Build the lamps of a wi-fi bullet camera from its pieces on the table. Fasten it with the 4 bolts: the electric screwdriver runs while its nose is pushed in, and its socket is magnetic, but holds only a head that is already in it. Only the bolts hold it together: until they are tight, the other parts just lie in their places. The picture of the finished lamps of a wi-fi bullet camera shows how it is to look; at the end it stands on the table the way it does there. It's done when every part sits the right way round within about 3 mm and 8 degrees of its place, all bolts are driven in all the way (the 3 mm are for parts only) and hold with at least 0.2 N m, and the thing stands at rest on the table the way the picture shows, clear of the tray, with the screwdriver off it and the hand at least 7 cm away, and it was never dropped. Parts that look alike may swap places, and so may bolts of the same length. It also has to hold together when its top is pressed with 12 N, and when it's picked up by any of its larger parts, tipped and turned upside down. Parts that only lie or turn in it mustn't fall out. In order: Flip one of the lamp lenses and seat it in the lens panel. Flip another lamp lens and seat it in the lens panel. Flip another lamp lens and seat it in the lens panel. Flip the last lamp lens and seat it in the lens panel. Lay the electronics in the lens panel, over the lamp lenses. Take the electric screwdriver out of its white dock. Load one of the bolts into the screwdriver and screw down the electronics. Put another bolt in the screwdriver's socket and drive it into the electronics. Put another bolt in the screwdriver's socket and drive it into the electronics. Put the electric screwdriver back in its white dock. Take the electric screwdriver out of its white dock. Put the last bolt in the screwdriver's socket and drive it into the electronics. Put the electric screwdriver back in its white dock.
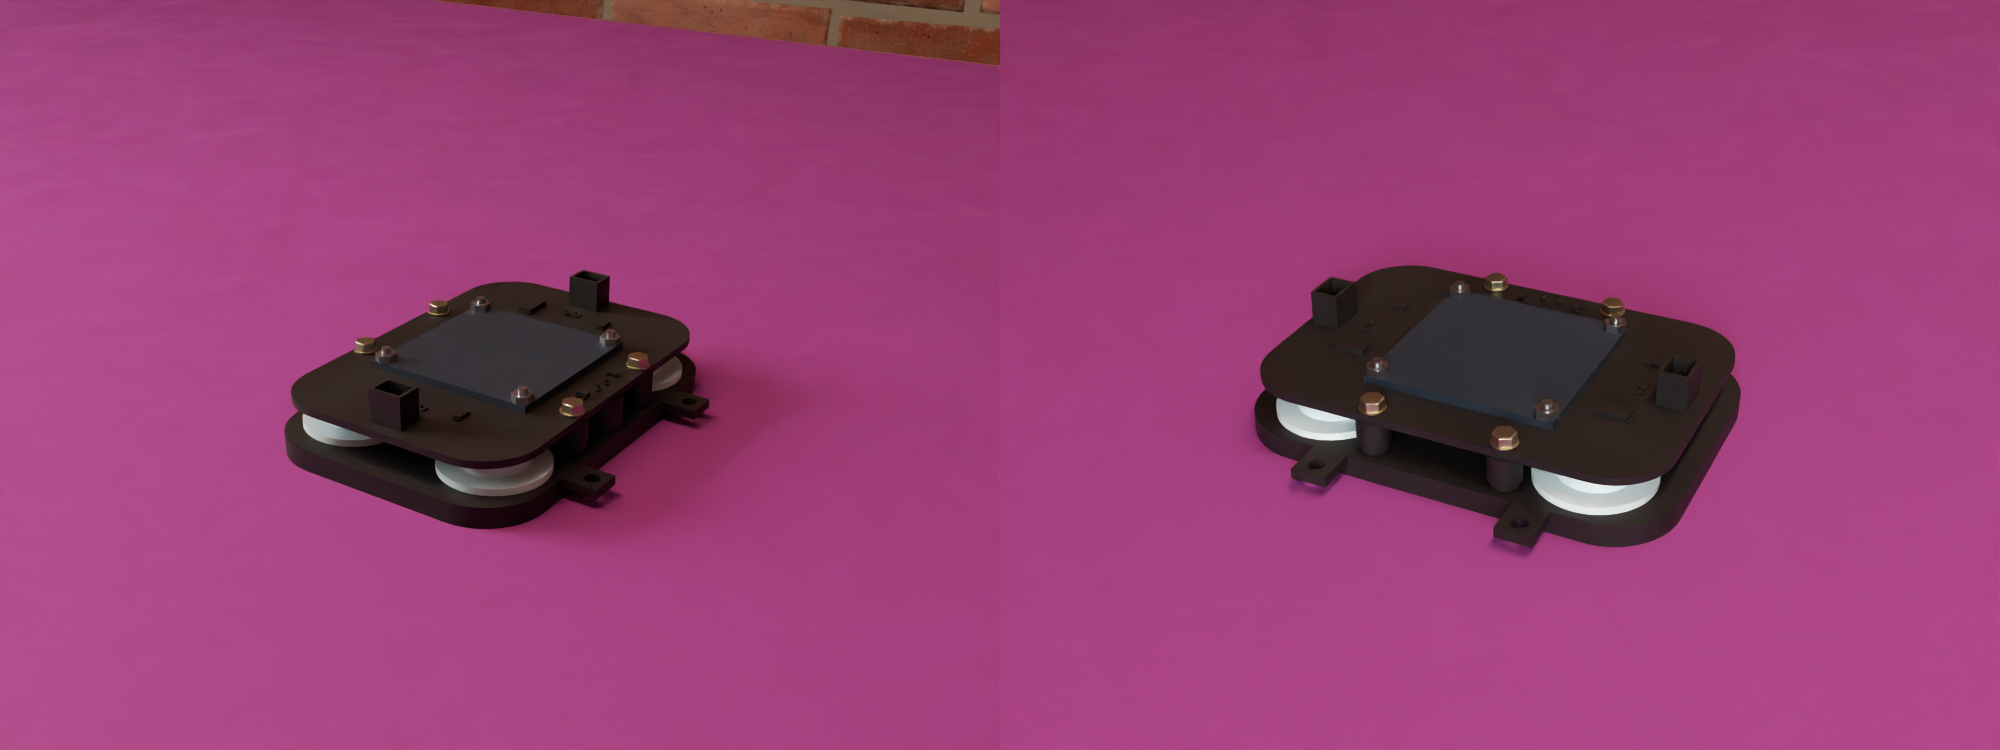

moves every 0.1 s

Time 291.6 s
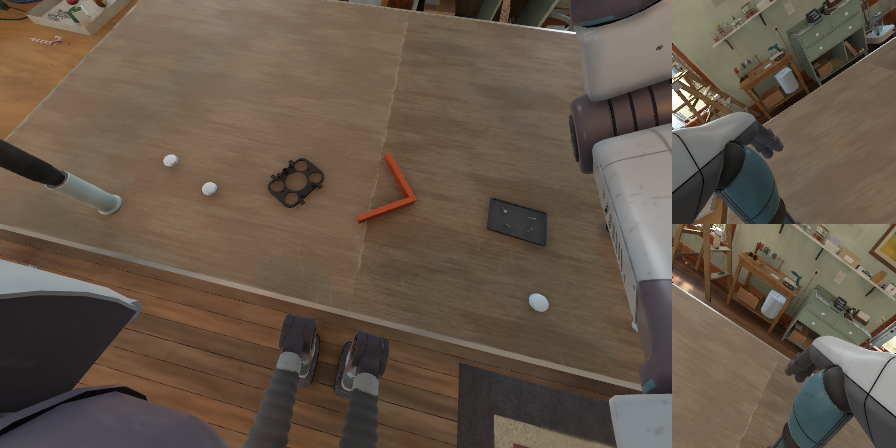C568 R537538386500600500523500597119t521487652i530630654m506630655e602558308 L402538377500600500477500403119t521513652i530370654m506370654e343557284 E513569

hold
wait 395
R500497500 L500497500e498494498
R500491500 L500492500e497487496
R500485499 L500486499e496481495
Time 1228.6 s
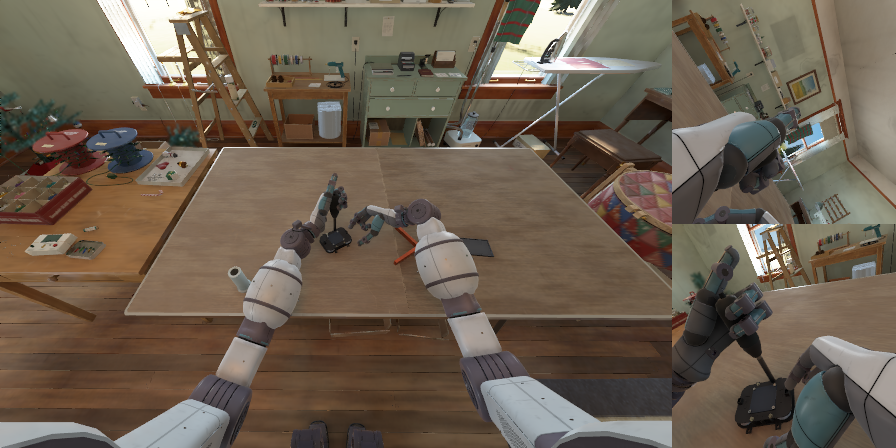C550 R521666379432567469469513594046t521512652i522603653m508555593e588647262 L518634391597480513514506401000t588384598i531446599m507453589e438655250 E500550

hold
L497510500
hold
L497510501
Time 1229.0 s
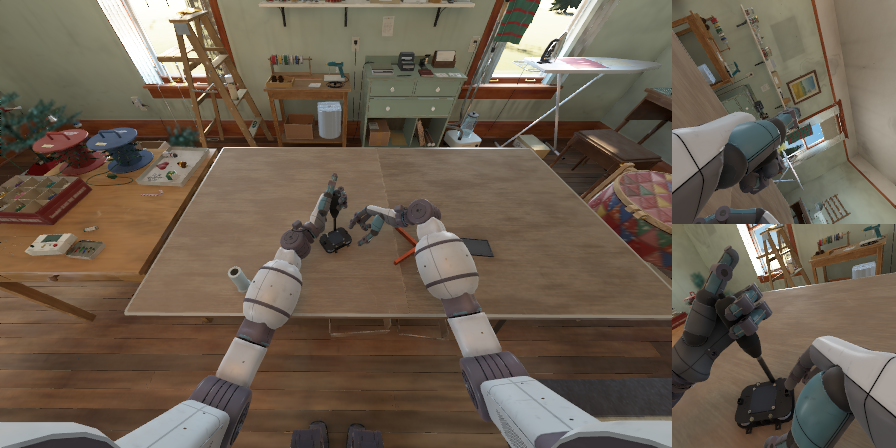C550 R521666379432567469469513594046t522512652i522603653m508555593e588647262 L518634391597480513514506401000t588384598i531446599m507453589e438655250 E500550

hold
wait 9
R498502501 L497509501
R496502500 L498504500
R491503498 L498500500
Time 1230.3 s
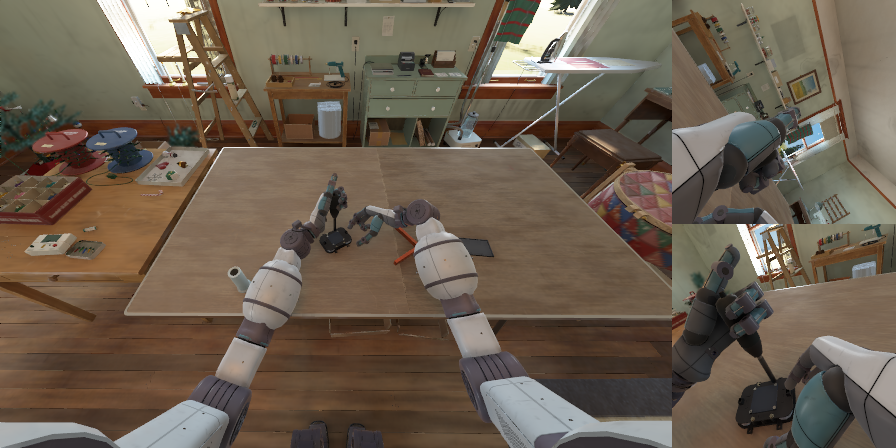C550 R520667378432567469469513594046t521512652i522603653m508555593e588647261 L518634391597479513514506401000t588384598i531446599m507453588e438655250 E500550

R485504495 L498497501e504501499
R480506492 L498496502
R478507490 L498498501e502500500
R480506492 Le501499500
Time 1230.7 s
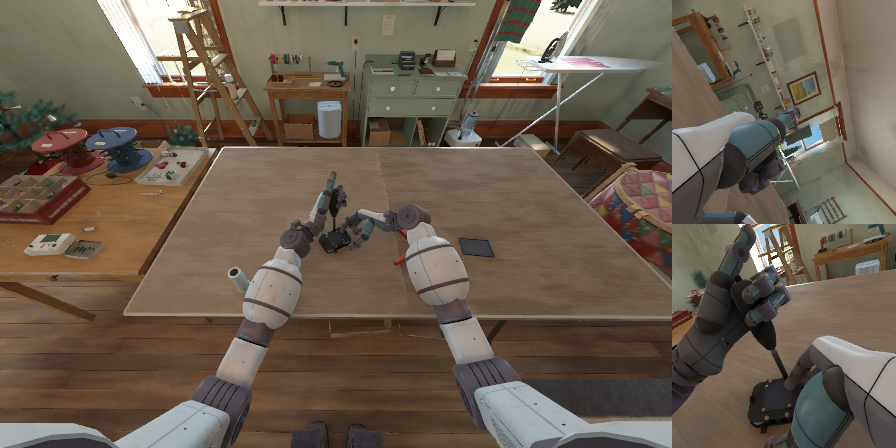C550 R512669374433567469469513594046t522512652i522603653m508555593e584649258 L517632391597477513514505401000t587384598i531446599m507453588e439655249 E500550

R487505495
R493503497
hold
R499502499
hold
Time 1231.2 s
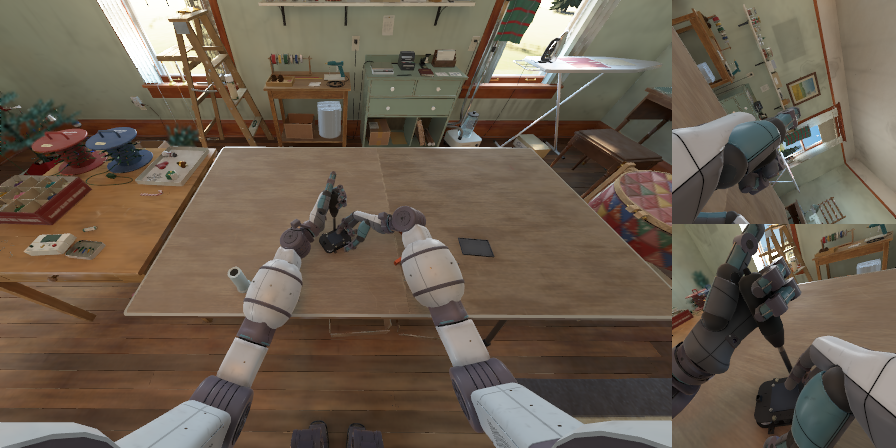C550 R509670374432567469469513594046t522512652i522603653m508555593e582650257 L517632391596477513514505401000t587384598i531446599m507453588e439655249 E500550

hold
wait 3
R500502499
R500504499
R500505499
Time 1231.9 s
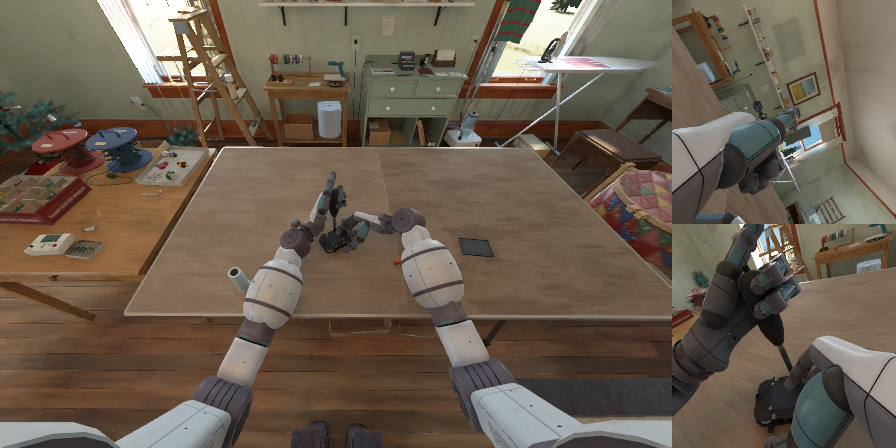C550 R509671374433567469469513594046t521512652i522603653m508555593e582650257 L517632391596477513514505401000t587384598i531446599m507453588e439655249 E500550

R500504500
R500504500
R500504500
R500505499
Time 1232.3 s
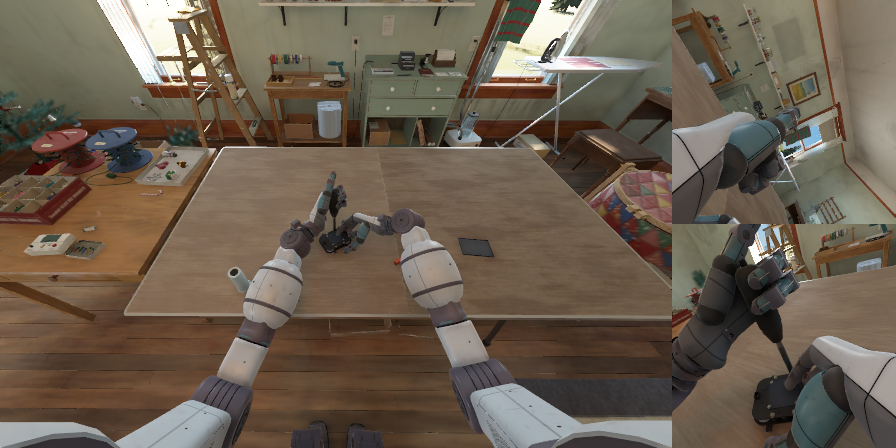C550 R509672374432567469469513594046t522512652i522603653m508555593e582650257 L517632391596477513514505401000t587384598i531446599m507453588e439655249 E500550

R500505499
R500505499
R500505499499500500500i499500500
R500505499
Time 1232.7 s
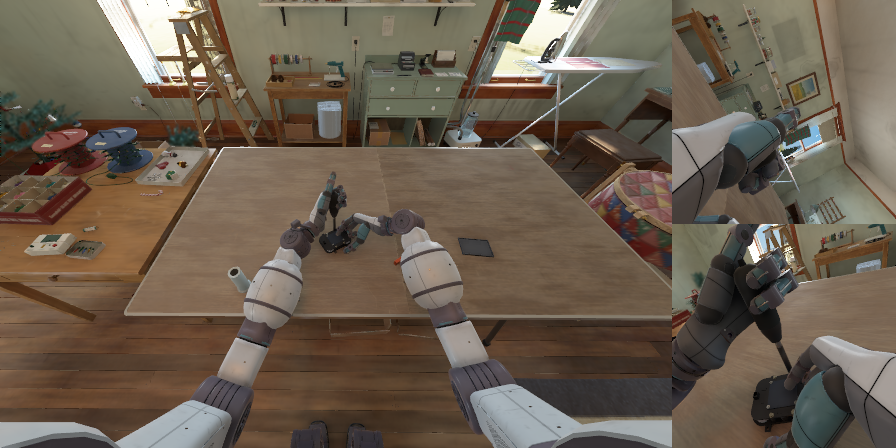C550 R509672374432567470469512594046t521512652i523602653m508555593e582650257 L517632391596477513514505401000t587384598i531446599m507453588e440656249 E500550

Ri498501500
hold
Rt499500500i497502500
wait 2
Ri497502500
hold
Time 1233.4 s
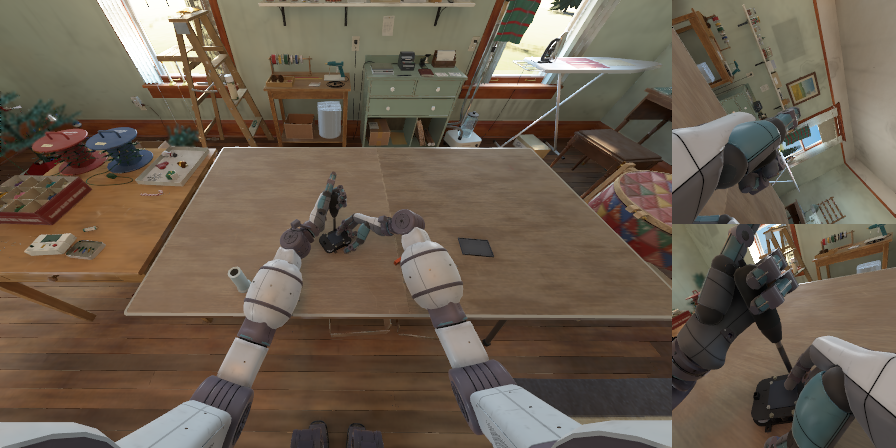C550 R509672374432567470469511594046t521512652i522602653m508555593e582651257 L517632391596477513514505401000t587384598i531446599m507453588e440656249 E500550

Re514496503
hold
Ri497503500
hold
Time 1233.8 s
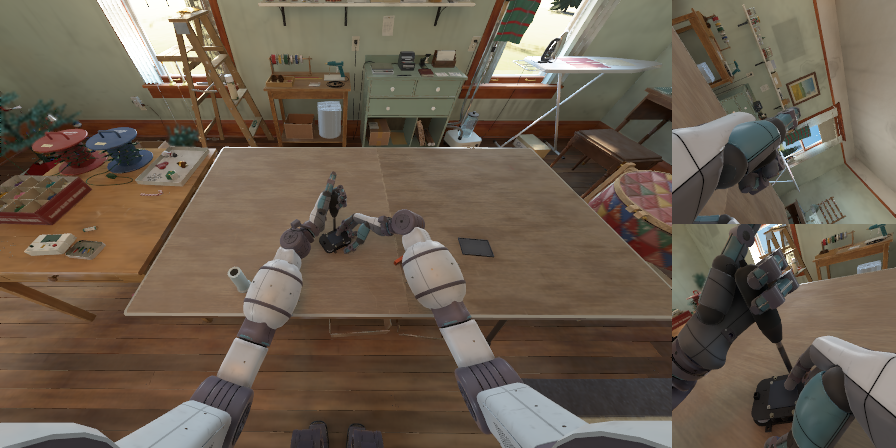C550 R509672374432567470469511594046t521512652i522603653m508555593e585649257 L517632391596477513514505401000t587384598i531446599m507453588e439655249 E500550

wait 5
Ri497503500
hold
Ri497504499
hold
hold
hold
hold
Ri497504500
hold
hold
hold
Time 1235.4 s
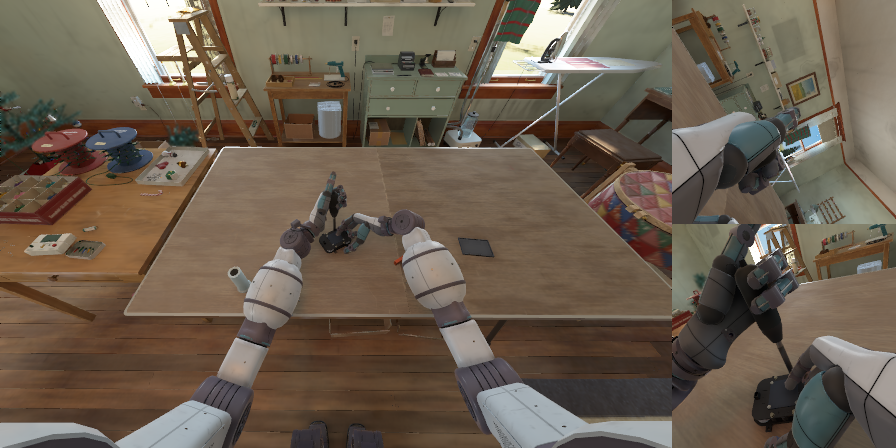C550 R509672374432566470469511594046t521512652i521603653m508555593e585649257 L517632391596477513514505401000t587384598i531446599m507453588e440656249 E500550

hold
Ri497504501
hold
hold
R500506499
Ri497505499
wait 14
Ri497505499
hold
hold
hold
L500499500
Ri496505500 L500498500
